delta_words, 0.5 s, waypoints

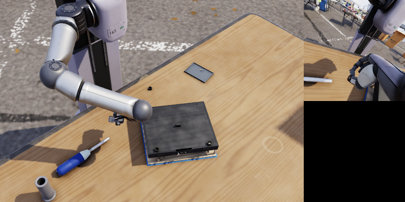R -124 939 692, -37 93 -9, -24 -1 97, 0, tips 15 33 91, 16 43 92, 6 37 55, -9 35 50. Base. Camera 1788, 1 77 64, 100 -1 0

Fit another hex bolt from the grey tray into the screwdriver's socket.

R left 9 down 40 near 13 ccw 22t500503498i501497498r500500500 B500500500
